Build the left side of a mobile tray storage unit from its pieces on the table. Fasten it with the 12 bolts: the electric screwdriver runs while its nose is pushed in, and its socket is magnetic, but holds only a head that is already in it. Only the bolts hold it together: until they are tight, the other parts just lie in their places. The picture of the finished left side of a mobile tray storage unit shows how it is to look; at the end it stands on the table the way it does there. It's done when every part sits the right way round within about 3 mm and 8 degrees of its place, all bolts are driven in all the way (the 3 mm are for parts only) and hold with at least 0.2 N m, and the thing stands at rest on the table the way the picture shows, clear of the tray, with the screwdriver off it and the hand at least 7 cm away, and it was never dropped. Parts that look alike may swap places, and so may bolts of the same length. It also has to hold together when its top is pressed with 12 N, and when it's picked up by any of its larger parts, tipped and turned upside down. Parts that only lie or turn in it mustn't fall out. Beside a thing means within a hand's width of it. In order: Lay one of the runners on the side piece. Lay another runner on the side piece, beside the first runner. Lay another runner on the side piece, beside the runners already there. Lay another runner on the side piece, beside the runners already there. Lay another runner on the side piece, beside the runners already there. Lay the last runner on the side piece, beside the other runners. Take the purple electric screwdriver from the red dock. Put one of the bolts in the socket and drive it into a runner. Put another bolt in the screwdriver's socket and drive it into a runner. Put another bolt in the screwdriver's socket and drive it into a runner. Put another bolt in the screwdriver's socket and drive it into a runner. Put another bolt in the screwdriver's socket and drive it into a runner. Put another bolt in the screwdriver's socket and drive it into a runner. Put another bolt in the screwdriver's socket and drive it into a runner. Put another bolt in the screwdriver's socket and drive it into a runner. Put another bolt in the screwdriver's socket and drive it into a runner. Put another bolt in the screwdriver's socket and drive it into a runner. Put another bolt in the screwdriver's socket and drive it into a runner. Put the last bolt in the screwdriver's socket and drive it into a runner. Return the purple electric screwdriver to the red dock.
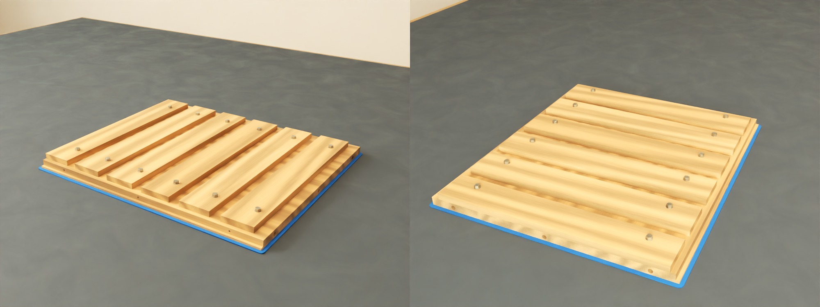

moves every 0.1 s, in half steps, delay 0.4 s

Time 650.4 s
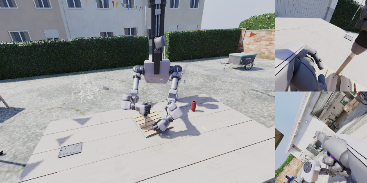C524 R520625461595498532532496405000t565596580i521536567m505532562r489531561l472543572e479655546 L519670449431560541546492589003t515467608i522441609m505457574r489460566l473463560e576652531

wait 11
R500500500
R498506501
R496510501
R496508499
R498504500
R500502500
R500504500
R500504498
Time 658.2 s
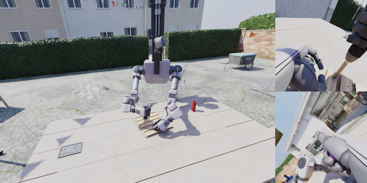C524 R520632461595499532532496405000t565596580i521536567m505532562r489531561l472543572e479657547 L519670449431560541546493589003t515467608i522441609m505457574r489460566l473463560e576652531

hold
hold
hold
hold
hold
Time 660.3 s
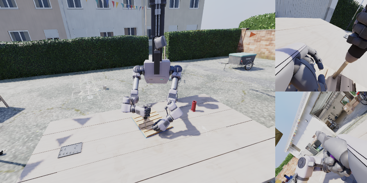C524 R520632461595499532532496405000t565596580i521535566m505532561r489531560l472542572e479657547 L519670449431560541546493589003t515467608i522441609m505457574r489460566l473463560e576652531

R498476500
R499472498
R500474498
R502476500
R502484500
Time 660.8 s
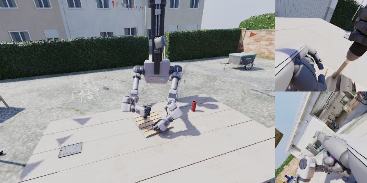C524 R520629461595498532532496405000t565596580i521535566m505532561r489531560l472542572e479656546 L519670450431560541546492589003t515467608i522441609m505457574r489460566l473463560e576652531

hold
hold
hold
hold
hold
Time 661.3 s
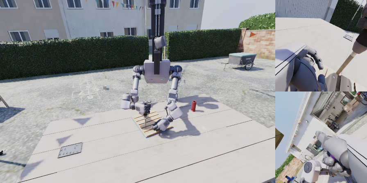C524 R520624461595498532532496405000t565596580i521535566m505532561r489531560l472542572e479655545 L519670450431560541546492589003t515467608i522441609m505457574r489460566l473463560e576652531

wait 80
B501500498
B503500490
B507501476
B512501460
B517501446
B521501436
B523501429
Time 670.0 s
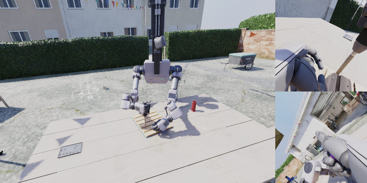C524 R518625461595498530530496405000t565596580i521535566m505532561r489531560l472542572e477655546 L516670449432560542547492588003t515467608i522441609m505457574r489460566l473463560e573652529

B524501424
B523501426
B522500430
L502500500 B520500437
B517501447
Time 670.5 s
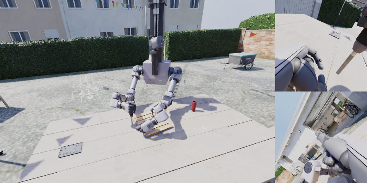C524 R485624461600498509509496400000t565596580i521535566m505532561r489531560l472542572e463655554 L481670450443560556565492575003t515467608i522441609m505457574r489460566l473463560e552652515

B512501460
B507501475
B503500489
B503501490
B506504479
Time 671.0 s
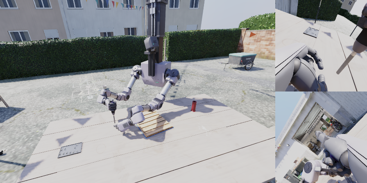C524 R448624470599499484484496401000t565596580i521535566m505532561r489531560l472542572e451655564 L442670460458560568582493557003t515467608i522441609m505457574r489460566l473463560e531652506

B510507462
B514509447
B517510436
B520511430
B521511427
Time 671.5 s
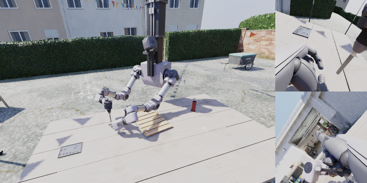C524 R442625473598498479479496402000t565596580i521535566m505532561r489531560l472542572e449655568 L436670464462560570585492553003t515467608i522441609m505457574r489460566l473463560e524652504

B520512426
B519511429
B517510435
B515509445
B512507456
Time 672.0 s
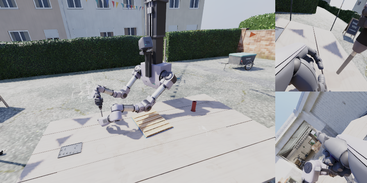C524 R415624490590498456456496410000t565596580i521535566m505532561r489531560l472542572e445655581 L406670483480560577595492531003t515467608i522441609m505457574r489460566l473463560e501652500

B508504472
B503502487
B501502491
B502505482
B505510466
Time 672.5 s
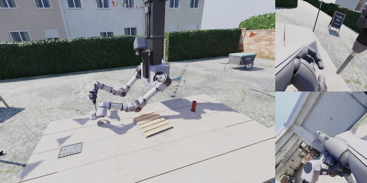C524 R395624509579498438438496422000t565596580i521535566m505532561r489531560l472542572e444655590 L385670504496560580599492510003t515467608i522441609m505457574r489460566l473463560e485652501

B508514451
B510517438
B512519431
B513520425
B512520425
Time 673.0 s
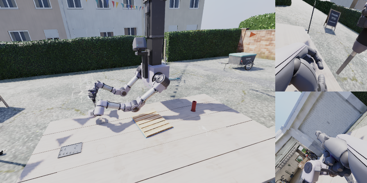C524 R392625516574498433433496426000t565596580i521535566m505532561r489531560l472542572e446655595 L382670512502560580600492503003t515467608i522441609m505457574r489460566l473463560e479652502

B512520427
B511518432
B509515442
B507513452
B505509468
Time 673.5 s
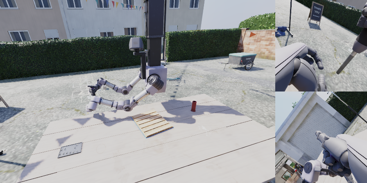C524 R381624543554498416416496446000t565596580i521535566m505532561r489531560l472542572e454655605 L370670542522560577597492477003t515467608i522441609m505457574r489460566l473463560e461652507

B503505483
hold
hold
hold
hold
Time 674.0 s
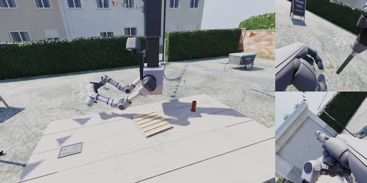C524 R379624563539498408408496462000t565596580i521535566m505532561r489531560l472542572e460655610 L367670563536560571592492461003t515467608i522441609m505457574r489460566l473463560e452652513

hold
hold
hold
hold
hold
hold
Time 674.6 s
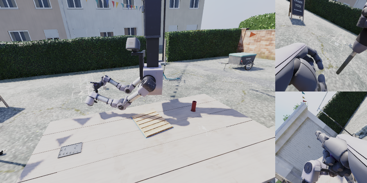C524 R379624563539498408408496461000t565596580i521535566m505532561r489531560l472542572e460655610 L367670563535560572592492461003t515467608i522441609m505457574r489460566l473463560e452652512

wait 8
Li500499500
R501496504 L498500489498498500500t500502500i500498500
R502494509 L496500476496496499500
R502492511 L493500453494492499500
R502492511502502500500 L492500432490488498500
R503488515 L491502411486484497500
R505486520500502500500 L491500401484482496500
R506482526500504500500 L493502393484482496500
R507482529 L497502392484482496500
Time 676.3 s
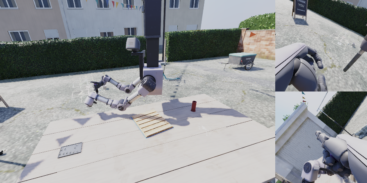C524 R379623565538499408408496462000t565596580i521535566m505532561r489531560l472542572e460655612 L366670554532563571594490467006t515469608i522439609m505457574r489460566l473463560e453654508

R509480531501502502500 L499500393483482496500
R509478537502504500500 L501500393483482496500
R511474540500504500500 L503502394483482496500
R510474542500504500500 L508504393482482498500
R509474539500504500500 L512504394482484498500
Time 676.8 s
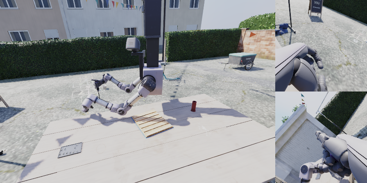C524 R381619571536499407407496464000t565596580i521535566m505532561r489531560l472542572e461655618 L364671526523572565597483485006t515469608i522439609m505457574r489460566l473463560e454658495

R510472542502504500500 L516504393482484498500
R510474542501504502500 L517500395482484498500
R510474542500504502500 L517500395480482497500
R508474541500504500500 L520500394480482497500
R511474540500504500500 L522498392480484497500
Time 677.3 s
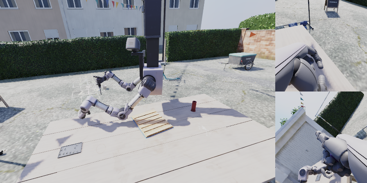C524 R384612583532499405405496469000t565596580i521535566m505532561r489531560l472542572e464654627 L366672495514582555598480505006t515469608i522439609m505457574r489460566l473463560e457660480

R511474540500504500500 L524500393480484499500
R510476542502506500500 L526500393478484499500
R509476537 L530504394478484499500
R509480531500502500500 L531502397477484501500
R506482526500502500500 L533502399475484500500
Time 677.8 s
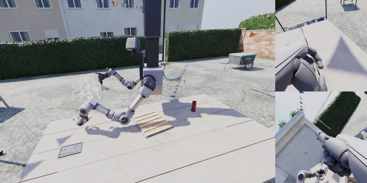C524 R386606592528499404404496472000t565596580i521535566m505532561r489531560l472542572e467652638 L370672470508590543596481522006t515469608i522439609m505457574r489460566l473463560e463660463

R506484526500504500500 L535504397473484500500
R506486524 L534506401473486500500
R506490518 L535506406473486502500
R503492511 L533504413475486502500
R504492509 L531504423477488503500
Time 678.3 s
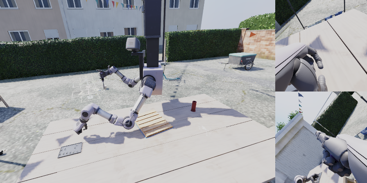C524 R388601601524499403403496476000t565596580i521535566m505532561r489531560l472542572e470648646 L378673442503597524591488539006t515469608i522439609m505457574r489460566l473463560e473659447

R502494507502502500500 L525504440481492502500
L517502463487496501500
L509500482492498500500
hold
hold
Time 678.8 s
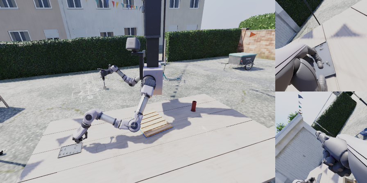C524 R390599604523499403403496477000t565596580i521535566m505532561r489531560l472542572e471647650 L386675418500600502587499550006t515469608i522439609m505457574r489460566l473463560e484656436

hold
hold
hold
hold
hold
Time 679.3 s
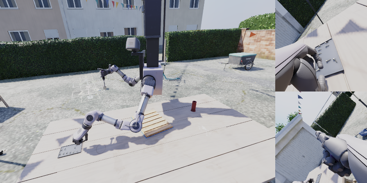C524 R390599604523499403403496477000t565596580i521535566m505532561r489531560l472542572e471647650 L387674417500600499586501551006t515469608i522439609m505457574r489460566l473463560e485655435

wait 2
L499506498
L492524492500498500500
L488542489
L489542493
L497528497
L500520498
L500516500
L500512502
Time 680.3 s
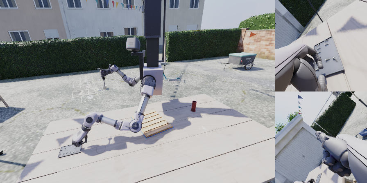C524 R390599604523499403403496477000t565596580i521535566m505532561r489531560l472542572e471647650 L385681415500600500586500551006t515469608i522439609m505457574r489460566l473463560e484657437

L500508502
L500504500
L499502498
hold
L500502500i500499501
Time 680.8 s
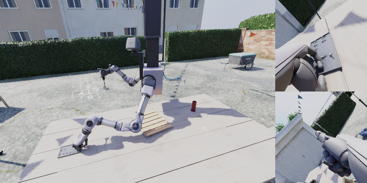C524 R390599604523499403403496477000t565596580i521535566m505532561r489531560l472542572e471647650 L385685415500600499586501551006t515469608i522439609m505457574r489460566l473463560e485659439

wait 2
Li500498501
hold
L500504500
hold
L500506502
Lt500497500i500501501
Li500501500
Lt501494498i500504499m500500498r500500498l500500498
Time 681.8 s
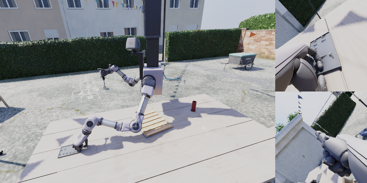C524 R390599604523499403403496477000t565596580i521535566m505532561r489531560l472542572e471647650 L385685415499600499586501551006t515469608i522439609m505457574r489460566l473463560e485659439

Lt501490496i499508496m500500497r500500497l500500497
Lt502489495i499510496m500500497r500500497
L502504500m500500497r500500497l500500497
Lt501493498i499506499m500500497r500500497
L500504500t501492497i499507498m500500497l500500498
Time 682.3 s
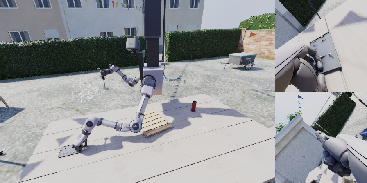C524 R390599604523499403403496477000t565596580i521535566m505532561r489531560l472542572e471647650 L385686415499600499586501551000t516463606i522444607m505457572r489460564l473463558e485659439

L500506500m500500497r500500497l500500498
Lt501492497i499506498m500500497l500499498
L500506500t502491496i500507497m500500497r500499497l500499498
Lt502490495m500500497l500499498
hold
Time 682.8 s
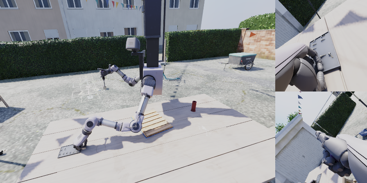C524 R390599604523499403403496477000t565596580i521535566m505532561r489531560l472542572e471647650 L385686415499600499586501551000t516461607i521447607m505457568r489460560l473463554e485659439

Li500507496m500499498r500499499l500499499
L500504500l500499499
Lm500499499r500499499
Lr500499499l500499499
hold
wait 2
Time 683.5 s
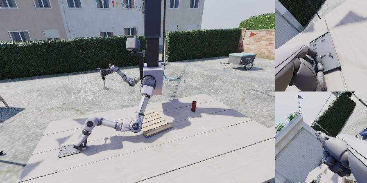C524 R390599604523499403403496477000t565596580i521535566m505532561r489531560l472542572e471647650 L385685415500600499586501551000t516461607i521447607m505455563r488457556l472460551e485659439

hold
L500502500
L500502500500498500500
L500502502500496500500
L499502506500492500500
L498502508502490500500t502489495i499509495
L498502510502490500500
L497502512500488500500
L495502513500486500500
R499498504 L494504517500486500500
L494504517500486500500
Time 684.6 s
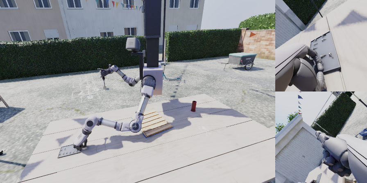C524 R390599604523499403403496477000t565596580i521535566m505532561r489531560l472542572e471647649 L385685416499600500583501556000t515460607i521447608m505455563r488457556l472460551e484660441

L494504517502484500500t505490495
L491504518502484499500t506490495
L491502518500484500500
L489502520500482500500t506490494
L489504520500482500500
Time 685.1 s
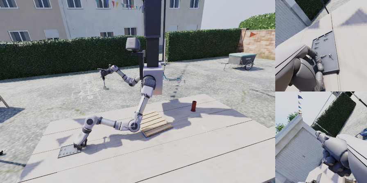C524 R390599604523499403403496477000t565596580i521535566m505532561r489531560l472542572e471647650 L385685417499600499575501566000t513459607i521447608m505455563r488457556l472460551e480662446

L487504519502482500500
L487502519502480500500
L487502519500480500500t507489494
L485502519500480500500i499509494
L484502517500480500500
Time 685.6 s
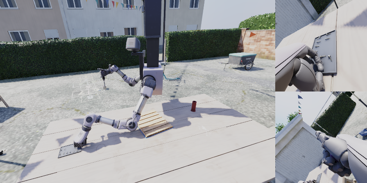C524 R390599604523499403403496477000t565596580i521535566m505532561r489531560l472542572e471647650 L383685420500600499563501578000t512460607i521447608m505455563r488457556l472460551e475664453

L484502517500480500500
L484502517500480500500t508489493
L482502516502480500500
L482502516500480500500
L482502514500480500500
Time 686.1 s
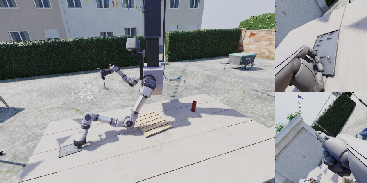C524 R390599604523499403403496477000t565596580i521535566m505532561r489531560l472542572e471647650 L381685423500600499548501588000t512460608i521448607m505455563r488457556l472460551e469663460

L482502514500480500500t509488493
L480502514500480500500
L480502514500480500500
L480502514501480502500
L478502513501482502500
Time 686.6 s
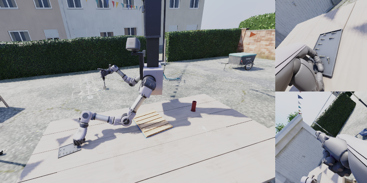C524 R390599604523499403403496477000t565596580i521535566m505532561r489531560l472542572e471647650 L379685425500600500533500594000t512460608i521448607m505455563r488457556l472460551e463661466

L481502512500482500500
L481502510500482500500t510488492i499508495
L481502510500484500500
L482502508500484500500
L482502508500486500500t511488492i499508496
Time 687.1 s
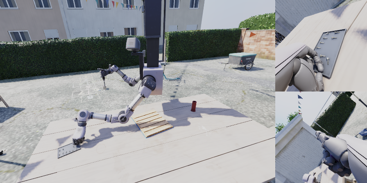C524 R390599604523499403403496477000t565596580i521535566m505532561r489531560l472542572e471647650 L376686427500600500516500599000t511460608i521448607m505455563r488457556l472460551e456657471

L482502508501486502500
L482502506501486502500
L482502506500488500500
L482502506500490500500
L484502506500490500500t511487492
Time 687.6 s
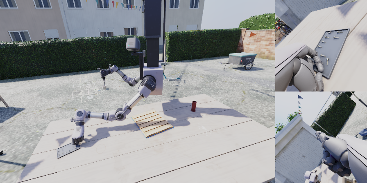C524 R390599604523499403403496477000t565596580i521535566m505532561r489531560l472542572e471647650 L373686428500600500501500600000t511460608i521448607m505455563r488457556l472460551e451653474

L486502505500492500500
L489502503502494500500
hold
L493502502
hold
